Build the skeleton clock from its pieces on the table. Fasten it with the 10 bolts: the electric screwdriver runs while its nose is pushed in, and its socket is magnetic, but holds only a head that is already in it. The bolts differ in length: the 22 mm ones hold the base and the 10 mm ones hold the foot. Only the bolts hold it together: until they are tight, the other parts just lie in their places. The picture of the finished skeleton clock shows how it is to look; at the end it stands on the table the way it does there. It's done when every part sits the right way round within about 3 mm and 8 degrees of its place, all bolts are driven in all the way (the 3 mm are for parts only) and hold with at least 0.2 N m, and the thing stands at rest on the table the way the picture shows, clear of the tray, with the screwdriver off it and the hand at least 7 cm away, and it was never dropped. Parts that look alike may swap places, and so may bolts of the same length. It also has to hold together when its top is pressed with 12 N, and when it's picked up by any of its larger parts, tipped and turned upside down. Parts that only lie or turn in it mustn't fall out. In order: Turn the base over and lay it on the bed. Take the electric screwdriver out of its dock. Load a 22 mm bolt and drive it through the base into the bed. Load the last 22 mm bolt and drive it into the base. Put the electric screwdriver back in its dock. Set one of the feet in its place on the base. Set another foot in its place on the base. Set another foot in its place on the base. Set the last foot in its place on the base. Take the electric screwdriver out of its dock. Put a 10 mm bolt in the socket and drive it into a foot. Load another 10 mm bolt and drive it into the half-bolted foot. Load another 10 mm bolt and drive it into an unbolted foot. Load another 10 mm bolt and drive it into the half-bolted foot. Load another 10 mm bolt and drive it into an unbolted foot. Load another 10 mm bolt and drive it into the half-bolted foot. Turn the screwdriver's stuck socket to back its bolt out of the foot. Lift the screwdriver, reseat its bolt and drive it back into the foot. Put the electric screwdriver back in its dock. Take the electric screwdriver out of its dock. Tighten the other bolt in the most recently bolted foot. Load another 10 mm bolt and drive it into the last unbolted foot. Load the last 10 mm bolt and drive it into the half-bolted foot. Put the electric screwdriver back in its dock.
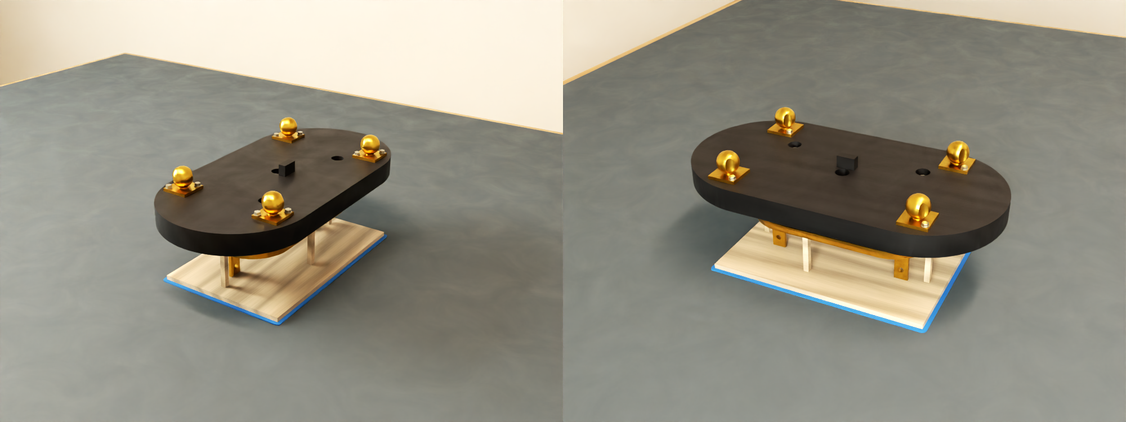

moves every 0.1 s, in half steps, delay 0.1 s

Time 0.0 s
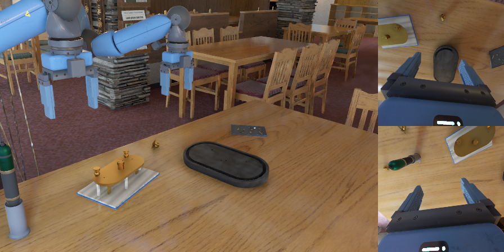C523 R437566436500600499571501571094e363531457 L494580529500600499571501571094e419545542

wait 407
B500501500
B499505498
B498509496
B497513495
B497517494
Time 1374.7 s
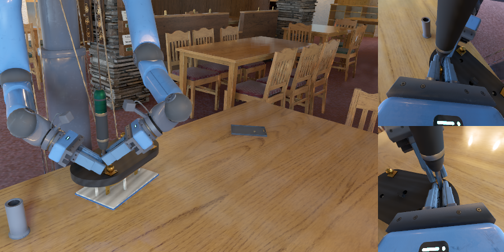C523 R448611452586550493492500400012e362574528 L449604452420557484480500598012e470554535

R500498502
hold
hold
hold
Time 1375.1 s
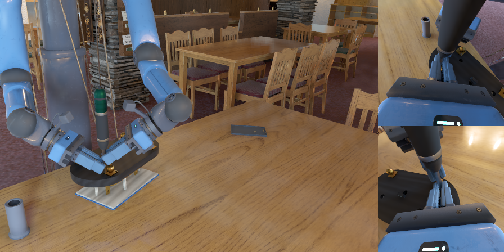C523 R448611452586550493492501400009e362574528 L449604452420558484480499598009e470554535

hold
hold
hold
hold
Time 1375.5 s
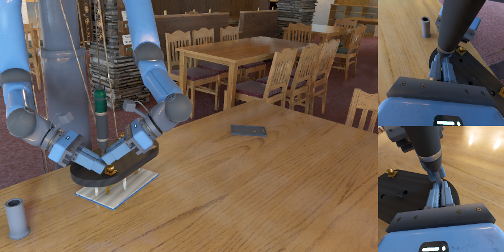C523 R448611452586550493492501400009e362574528 L449604452420558485480499598009e470553535

hold
hold
hold
hold
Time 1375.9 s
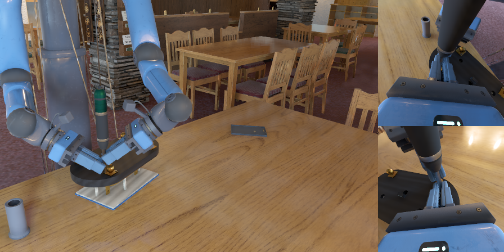C523 R448611452586550493492501400009e362574528 L449604452420558485480499598009e470554535

hold
hold
R500498502496498501500 L500498502496500501500
R500500502496496503500 L500498502496498503500
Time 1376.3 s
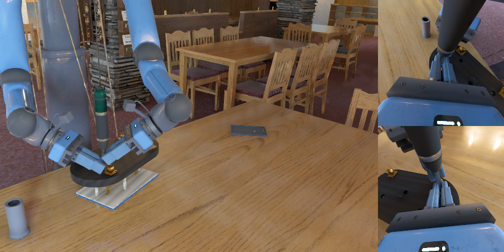C523 R448611452586550493492501400009e362574528 L449604452420558484480499598009e470554535

R500500502494496501500 L500498502494496501500
R500500500491496497500 L499500504489494496500
R500500500495496493500 L498500502493494491500
R500500500500494490500 L498498500502496490500
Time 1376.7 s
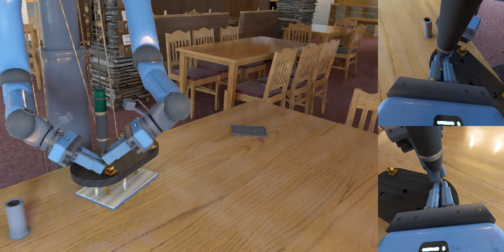C523 R448611452587549495495499400009e363574527 L449604452421558479477503597009e469556538

R500500502507494493500 L498498500509496493500
R500500502510496500500 L498498498510496500500
R500500502507496507500 L500498498507496507500
R503500504504494512500 L504498499502494512500
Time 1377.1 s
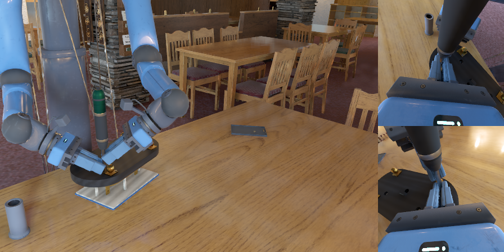C523 R448611452588547501499504400009e364574525 L449604452423561481474496596009e468556538

R503500504496494513500 L502498502496494511500
R501498504489494508500 L501498504489494508500
R501500504488494500500 L499500504486496502500
R501500504491494493500 L497500505489496494500
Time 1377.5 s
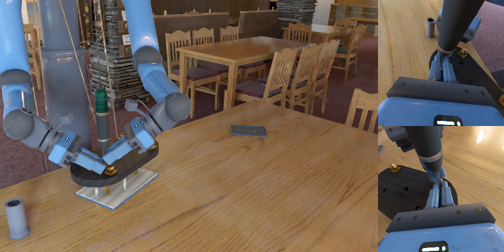C523 R448611452585552502502500400009e364574523 L449604452421556476470498595009e469557540

R498500502496494488500 L496500503494496487500
R498500502502494488500 L494500501500496488500
R498500502507494493500 L496500499507496493500
R498500502512496500500 L495500497512496498500
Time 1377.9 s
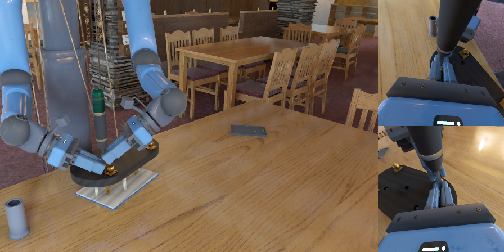C523 R448611452589546506507500400009e365574522 L449604452425561472466501594009e467560543

R500500502509494507500 L500500498509496505500
R500500502504494512500 L502500498502494510500
R500500502496494513500 L502500500496494511500
R501500504489494508500 L501500504489494508500
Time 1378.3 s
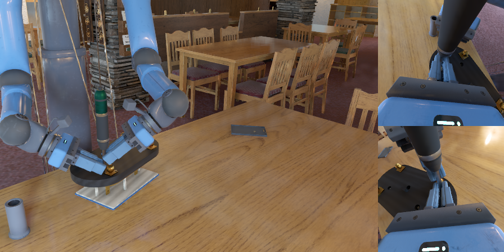C523 R448611452586550511510505401009e366574519 L449604452423558472463495593009e467559542

R499500504488494500500 L499500504486496500500
R499498504489494494500 L497500505489496492500
R498500502495494491500 L494500503496496488500
R498500502502494488500 L496500501502494488500
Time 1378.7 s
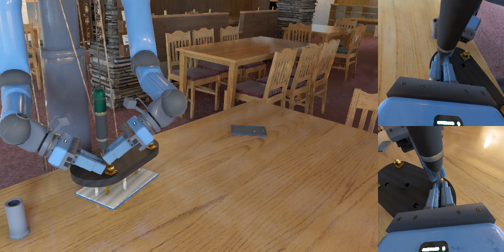C523 R448611452586550511513498401009e366574519 L449604452426557466459502591009e466562547

R498498502509494493500 L496500499507496491500
R500498502510494500500 L498500498512496498500
R500498502507494507500 L500500498509496505500
R501500504502494512500 L502500500502494512500
